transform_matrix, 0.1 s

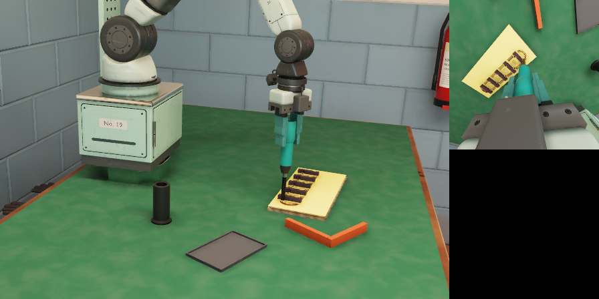R 435 -105 173, 1 -1 -100, -63 -78 1, 34. Camera 577 -1385 552, -21 93 -31, 97 24 4
matrix: 0.775 -0.631 0.006 0.435 -0.631 -0.775 -0.014 -0.105 0.014 0.007 -1.000 0.173; gripper: 0.034

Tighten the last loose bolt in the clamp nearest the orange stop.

matrix: 0.775 -0.632 0.011 0.435 -0.632 -0.775 -0.016 -0.105 0.018 0.005 -1.000 0.170; gripper: 0.000
